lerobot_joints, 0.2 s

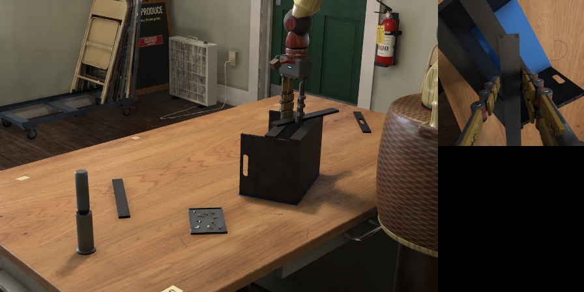R joints -8 12 39 103 0 26 105, 500 64 221, 0 0 -100, 99 -12 0, 39. Torso joints 354. Base. Camera -638 1502 778, 67 -66 -34, -70 -71 1
{"j1.pos": -7.7, "j2.pos": 12.1, "j3.pos": 38.9, "j4.pos": 102.6, "j5.pos": -0.3, "j6.pos": 26.0, "j7.pos": 105.3, "grip.pos": 30, "t1.pos": 354.0, "forward.pos": 0.0, "left.pos": 0.0, "turn_left.pos": 0.0}

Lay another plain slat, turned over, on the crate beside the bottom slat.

{"j1.pos": -7.7, "j2.pos": 11.9, "j3.pos": 38.8, "j4.pos": 102.7, "j5.pos": -0.3, "j6.pos": 26.3, "j7.pos": 105.3, "grip.pos": 31, "t1.pos": 354.0, "forward.pos": 0.0, "left.pos": 0.0, "turn_left.pos": 0.0}
